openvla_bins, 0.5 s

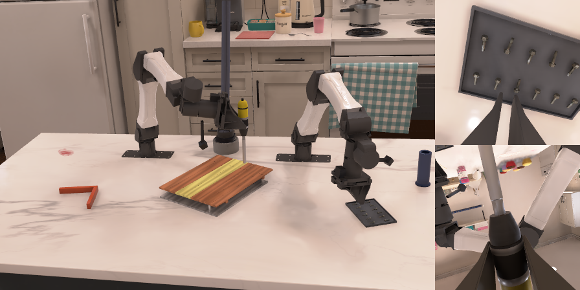R 78 -63 1846, 99 9 12, -8 -38 92, 32. L 431 165 1738, -5 94 35, 29 35 -89, 12. Camera 1634, -6 -92 -38

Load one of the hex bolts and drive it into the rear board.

128 128 128 128 128 128 93 136 137 125 129 133 123 39
